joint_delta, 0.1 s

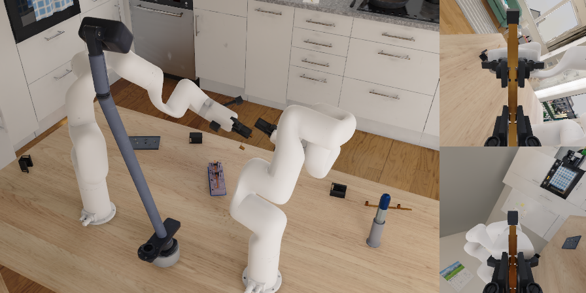R joints -15 24 8 127 91 109 -89, 495 -132 274, 0 94 34, 50 30 -81, 12. L joints 35 3 -4 128 94 54 -67, 446 -82 262, 0 -94 -34, -50 -30 81, 10. Camera -847 -647 1240, 71 37 -60, 46 -89 0

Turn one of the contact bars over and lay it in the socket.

R500500500500500500500513 L500500500500500500500490
